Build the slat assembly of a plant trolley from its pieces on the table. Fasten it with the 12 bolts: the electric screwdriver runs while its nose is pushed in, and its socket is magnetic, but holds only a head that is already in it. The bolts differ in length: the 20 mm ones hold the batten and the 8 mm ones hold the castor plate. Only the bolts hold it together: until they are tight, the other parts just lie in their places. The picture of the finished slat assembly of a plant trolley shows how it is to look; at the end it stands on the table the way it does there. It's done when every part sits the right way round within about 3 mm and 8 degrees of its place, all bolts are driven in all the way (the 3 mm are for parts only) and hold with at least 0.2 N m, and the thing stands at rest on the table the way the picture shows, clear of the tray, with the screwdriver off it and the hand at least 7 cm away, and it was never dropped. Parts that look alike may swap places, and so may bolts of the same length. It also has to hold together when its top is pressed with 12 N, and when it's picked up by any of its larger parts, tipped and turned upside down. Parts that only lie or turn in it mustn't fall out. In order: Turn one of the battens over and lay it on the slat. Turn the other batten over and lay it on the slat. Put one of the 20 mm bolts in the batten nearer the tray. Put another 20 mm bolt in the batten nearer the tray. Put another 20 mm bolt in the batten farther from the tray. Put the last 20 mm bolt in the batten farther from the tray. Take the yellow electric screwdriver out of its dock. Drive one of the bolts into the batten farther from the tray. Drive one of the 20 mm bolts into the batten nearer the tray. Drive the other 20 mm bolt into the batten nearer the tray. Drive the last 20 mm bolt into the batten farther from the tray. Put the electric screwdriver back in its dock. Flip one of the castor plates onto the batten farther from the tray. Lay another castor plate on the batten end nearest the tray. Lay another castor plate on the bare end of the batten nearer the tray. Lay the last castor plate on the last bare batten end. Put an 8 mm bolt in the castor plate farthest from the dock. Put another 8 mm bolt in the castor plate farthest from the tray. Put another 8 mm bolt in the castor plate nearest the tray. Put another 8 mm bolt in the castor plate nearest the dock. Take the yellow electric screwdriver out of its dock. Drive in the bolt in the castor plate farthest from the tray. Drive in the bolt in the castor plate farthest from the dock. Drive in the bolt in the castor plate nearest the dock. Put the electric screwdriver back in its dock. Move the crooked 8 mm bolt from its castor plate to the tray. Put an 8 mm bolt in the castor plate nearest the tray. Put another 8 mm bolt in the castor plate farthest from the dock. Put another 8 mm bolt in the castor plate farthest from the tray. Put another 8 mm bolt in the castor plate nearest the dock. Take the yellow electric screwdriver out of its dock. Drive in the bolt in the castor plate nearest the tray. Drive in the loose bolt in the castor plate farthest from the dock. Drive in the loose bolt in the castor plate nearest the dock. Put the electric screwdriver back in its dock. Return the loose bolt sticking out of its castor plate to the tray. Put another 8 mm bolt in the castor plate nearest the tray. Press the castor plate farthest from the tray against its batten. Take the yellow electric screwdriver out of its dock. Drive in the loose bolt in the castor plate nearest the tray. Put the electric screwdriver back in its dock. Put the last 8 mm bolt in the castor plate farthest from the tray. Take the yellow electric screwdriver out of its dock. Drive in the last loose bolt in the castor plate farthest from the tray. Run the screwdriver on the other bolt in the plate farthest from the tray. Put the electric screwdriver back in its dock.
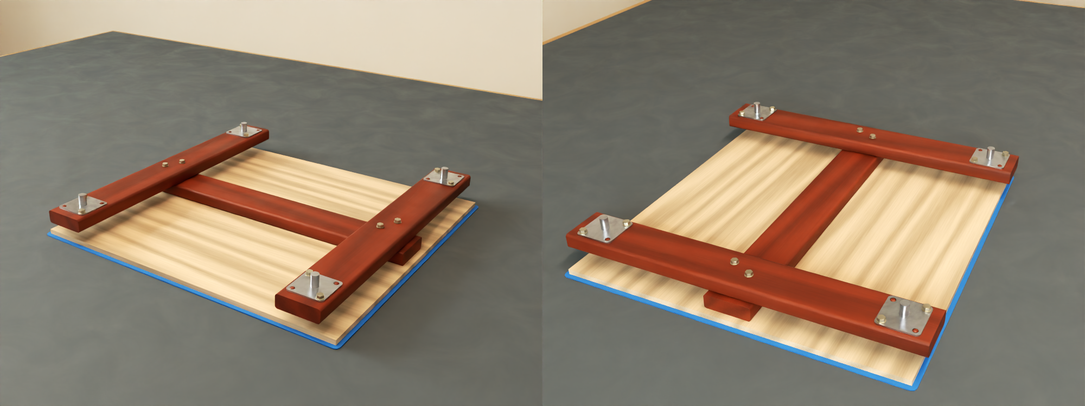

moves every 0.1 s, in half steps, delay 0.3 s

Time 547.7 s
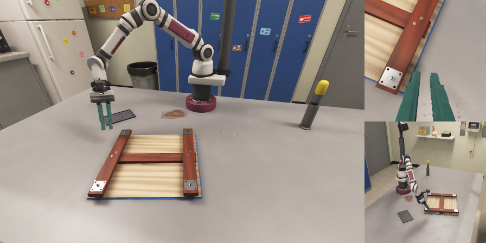C531 R424592391509590457405495470015

R468514618539490511500
R471520606537492512500
R474524590531492510500
R481524569525494508500
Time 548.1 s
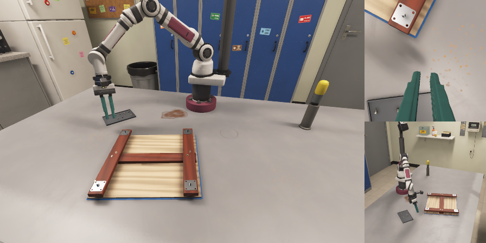C531 R417595419503599486408497461015

R487522549519496507500
R494520528
R499516514506498502500
R500510506
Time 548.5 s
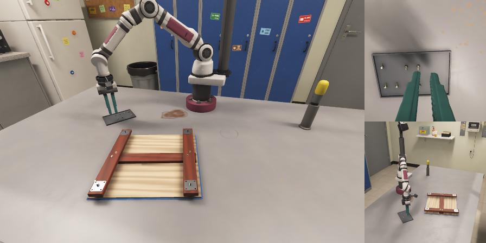C531 R412599437497600505410500456015

R500506502
hold
hold
hold
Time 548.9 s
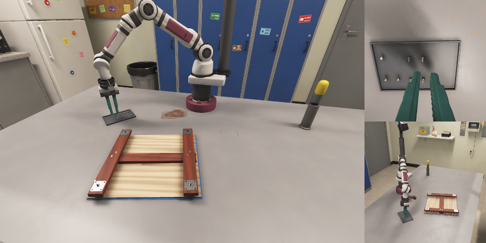C531 R412602439496600508411500455015

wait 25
R500502502500500500495
R500504504
R500506506
R498508506
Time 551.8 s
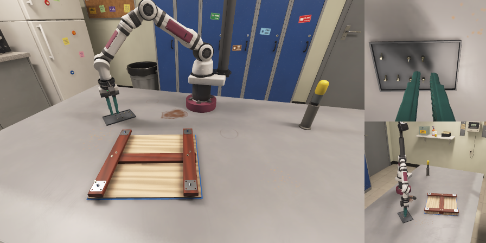C531 R412602440496600509411500455015

R497510508
R499514508
R500514506
R500510504
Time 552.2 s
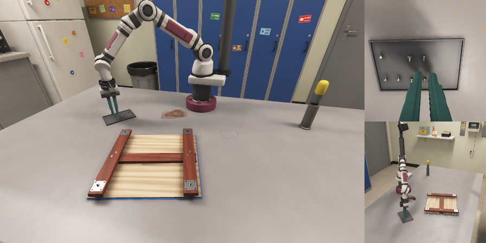C531 R412604441496600509411500455010

R500508502
R502506502
R502504500
R500502500
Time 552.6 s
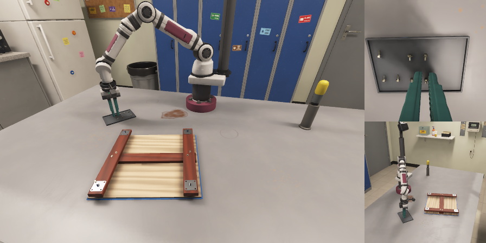C531 R412606442496600509411500455010

R500504500
hold
hold
R500504500500500500490
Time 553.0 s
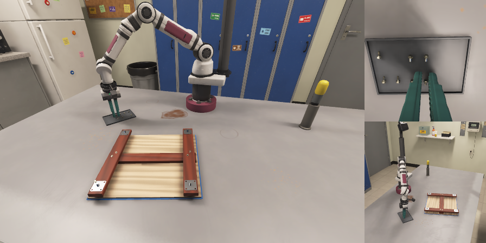C531 R412607442496600509411500455010

hold
hold
hold
hold
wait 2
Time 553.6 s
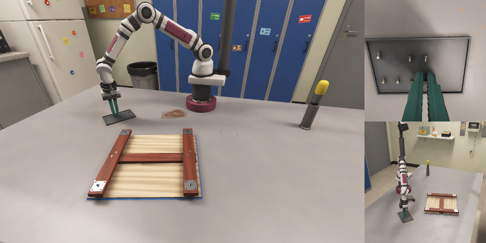C531 R412607442496600509411500455006

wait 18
R500500500
R500494500
R502486496
R507480489498500498500
R518476477494498494500
R529472460491496491500
R542472447489492487500
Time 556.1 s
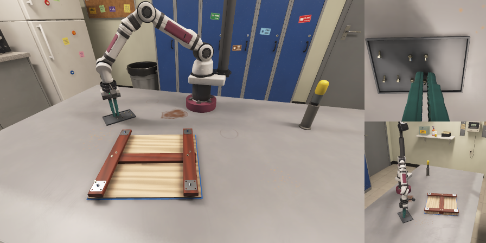C531 R412606442496600509411500455006

R554476434485490485500
R563482424481490481500
R568484417479490479500
R570484413477488480500
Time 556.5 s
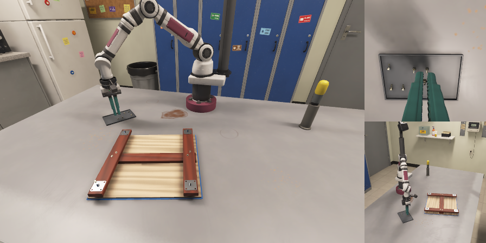C531 R419600432502600502413503451006

R568484411477488480500
R568484411476488478500
R568486411478488477500
R568490411479488479500
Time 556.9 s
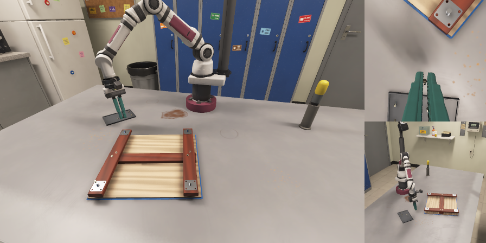C531 R434596415516598488418506444006

R570490411477488480500
R570490411477490480500
R570488413477490480500
R570488415477488480500
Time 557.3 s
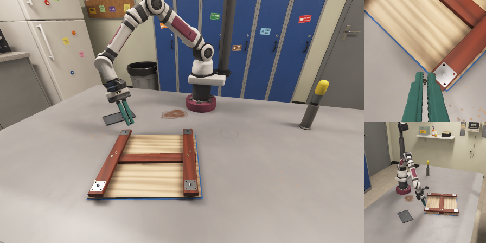C531 R446594398529593478423509437006

R570490413477488480500
R570492411477490480500
R570494411477490480500
R570494411477490480500
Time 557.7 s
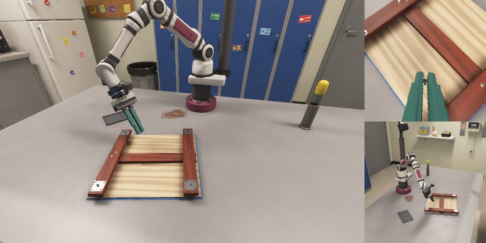C531 R461592379544583467430509429006

R568494411479490479500
R568494413479490479500
R566496417477490482500
R557502428479492483500
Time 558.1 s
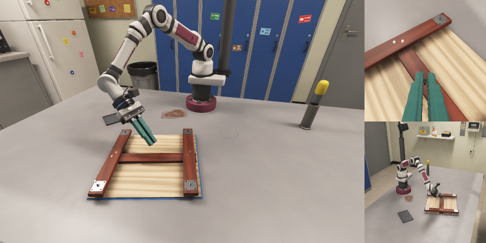C531 R476590361558571460438507422006

R546510443483494485500
R533516458487496489500
R524520468491498493500
R515522481494498496500
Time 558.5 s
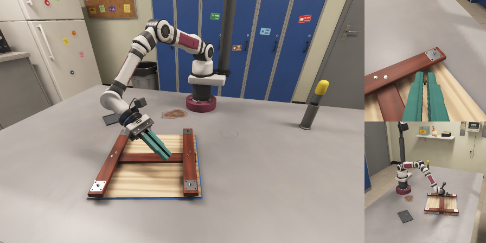C531 R489590343570556456445503417006

R507518491498500498500
R500510498
R498506500
hold
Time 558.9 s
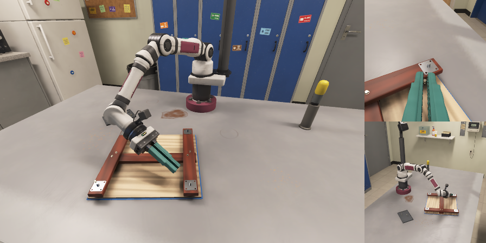C531 R495594336575548455448501415006

R500502498
hold
R500500500
hold
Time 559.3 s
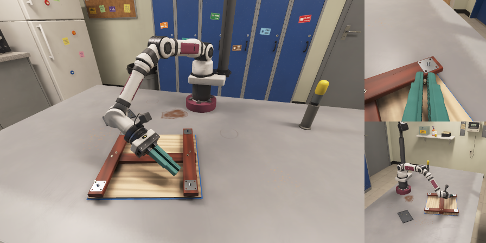C531 R495595336575548454447501415006

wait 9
R502500500
R506500498
R510500493
R515498489
R517498487
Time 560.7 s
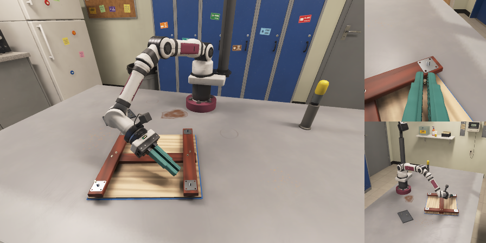C531 R495595336575548454447501415006

R519500487
R521504487
R519504487
R511504491
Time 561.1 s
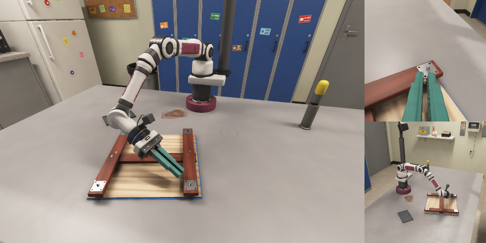C531 R498595333575548454447501415006

R506504496
R502504498
R502504500
R500504500
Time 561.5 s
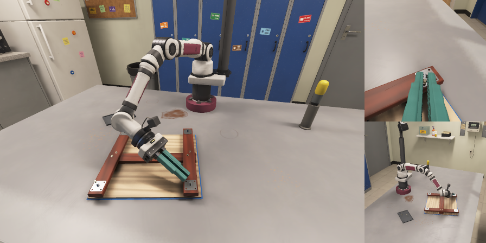C531 R502596331575548454447501415006

R500504500
hold
R500502500
hold
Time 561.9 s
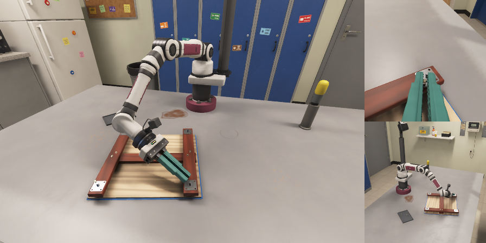C531 R502597331575548454447501415006

R500504500
hold
hold
hold
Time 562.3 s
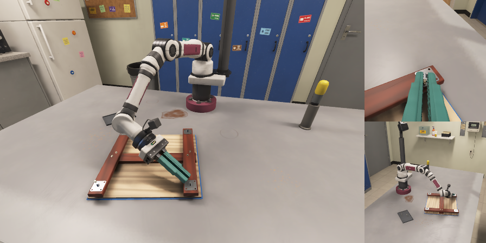C531 R502597331575548454447501415006

hold
hold
hold
hold
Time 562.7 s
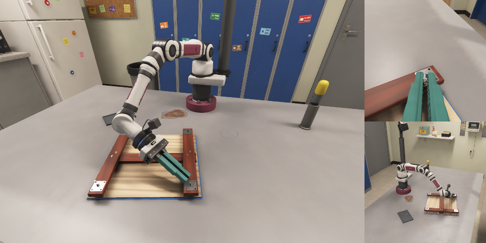C531 R502597331575548454447501415006

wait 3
R500502500
R500500498
R500498498
hold
R500500500
R500502500
R500504500
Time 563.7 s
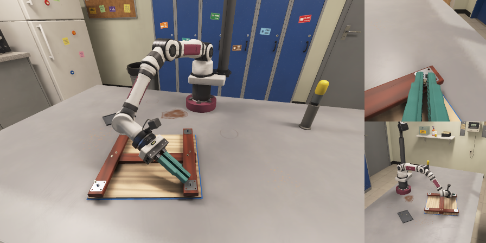C531 R502597331575548454447501415006

hold
R502504502
hold
hold
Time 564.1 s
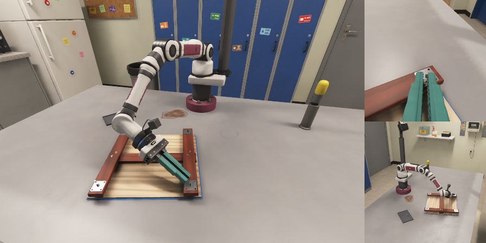C531 R502597331575548454447501415006

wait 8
R502502502
R500500502
R498498502
R496500502
R498502500
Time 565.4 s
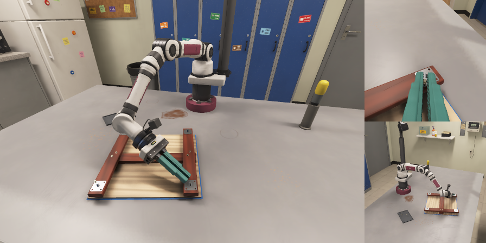C531 R502597331575548454447501415006

R500504500
hold
hold
hold
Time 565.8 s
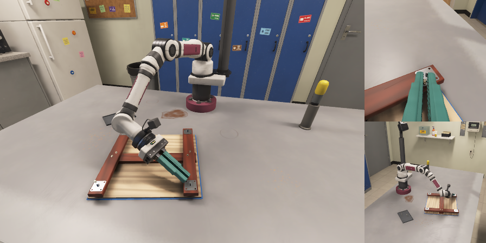C531 R502597331575548454447501415006

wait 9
R502502500
R502500500
R502498500
hold
R502500498
R502504498
R502504500
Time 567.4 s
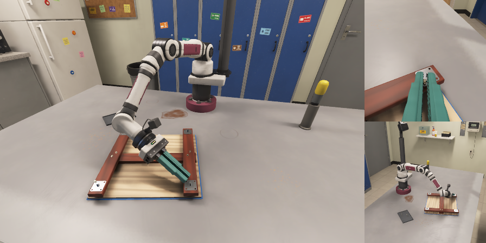C531 R502597331575548454447501415006

hold
R500502500
hold
hold
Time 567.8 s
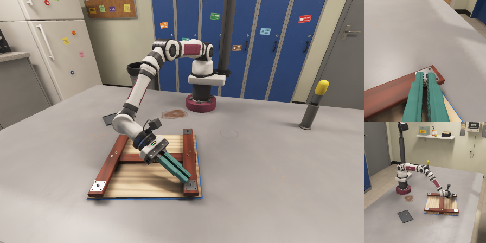C531 R502597331575548454447501415006

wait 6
R500502502
R498504502
hold
R500502500
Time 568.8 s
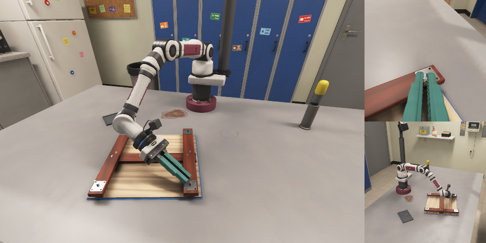C531 R502597331575548454447501415006

hold
R500502498
hold
R500502496
hold
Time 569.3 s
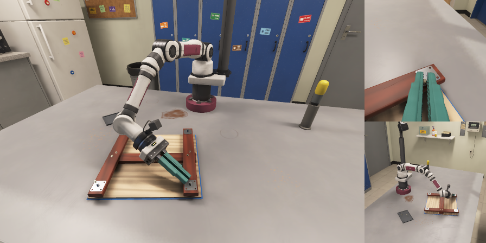C531 R502598331575548454447501415006

R502504498
hold
R502504500
hold
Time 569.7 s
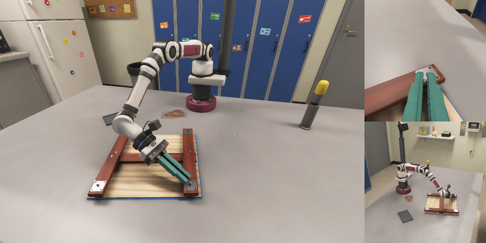C531 R502598331575548455448502415006

hold
R502504498
R502504496
hold
R504504498
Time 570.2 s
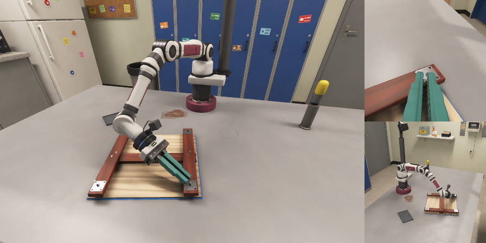C531 R502598331575548454447501415006

hold
R506502498
R504502498498500496500
R502502498493500492500
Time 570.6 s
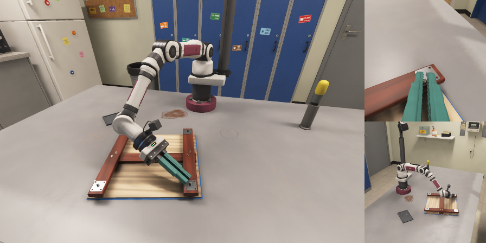C531 R502598331575548454447501415006

R502502500491500489500
R502502500491500487500
R502502500493500488500
R502502500495500492500
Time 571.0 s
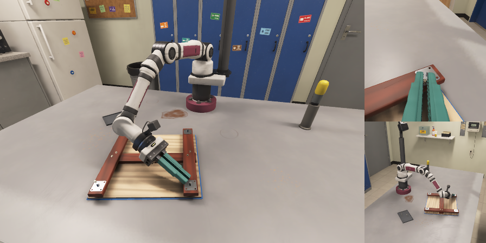C531 R502598331577543452447500415006

R502502500
R502502500500498498500
hold
hold
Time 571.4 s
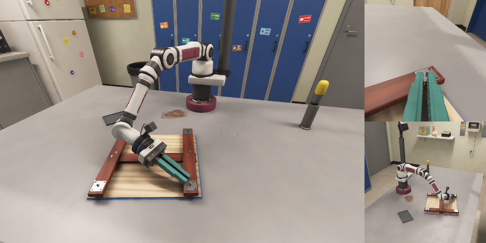C531 R502598331579536451447500415006

hold
hold
hold
R502502500500500500514
R502502500500500500506
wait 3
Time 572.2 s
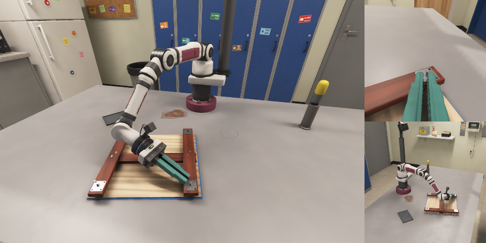C531 R502598331580536451448501415006

hold
hold
R500494500
R498490500
R492486505502500504504
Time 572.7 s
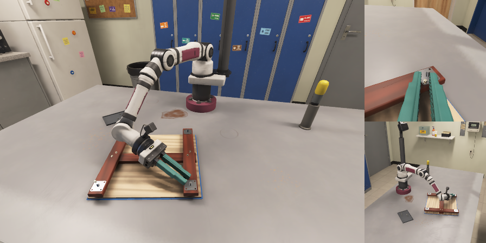C531 R502598331580536451448501415012

R485486509505500508500
R477488514507500512500
R471492518509500513500
R475494516507500512500
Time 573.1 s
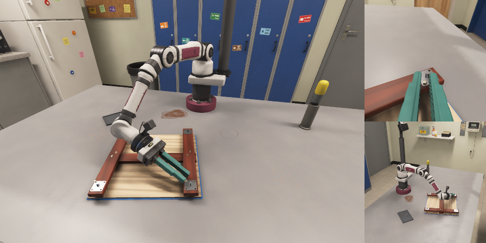C531 R501596332579538452448500415015

R483496511505500508500
R492498507
R496498502502498502503
hold
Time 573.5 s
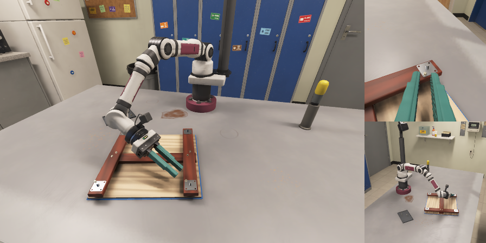C531 R496594335575546453447500415016

hold
R500500500500500500495
hold
hold
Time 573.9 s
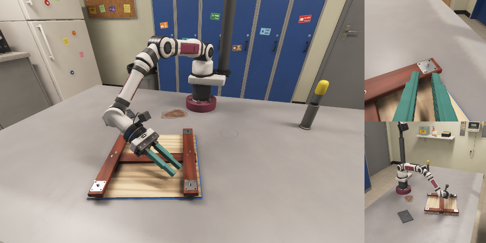C531 R495594336575548454448501415019

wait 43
R500498502
R498494504502502502500
R489490513504504504500
R478488524504504506500
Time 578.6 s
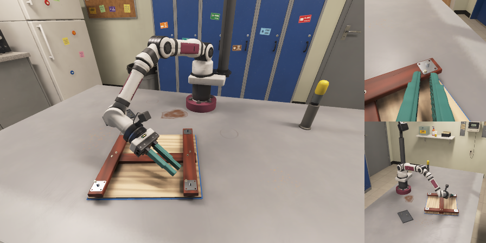C531 R495594336575548454448501415014

R466488536509506507500
R457486549513508511500
R446490564515510513500
R437496576517512515500
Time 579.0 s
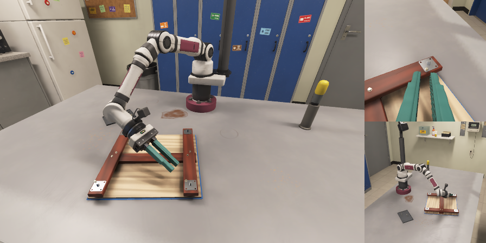C531 R491592339572552454445501416014

R432500585519512517500
R430500587521512517500
R430504587521512517500
R428508587521512519500
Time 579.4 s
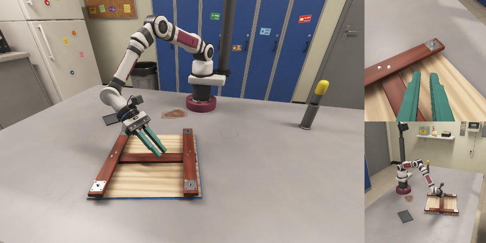C531 R480590354562563454437504422014

R428508587521512519500
R428504587521514517500
R428506591521514517500
R424508593521512519500
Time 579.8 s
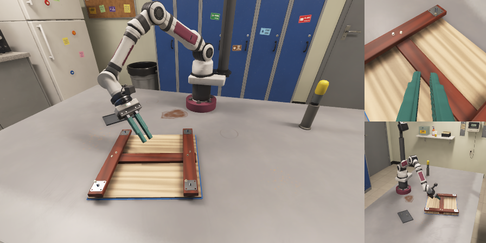C531 R466591370551575457430506429014

R422512596521512519500
R422514596521514519500
R424514593521514519500
R426512589521514519500
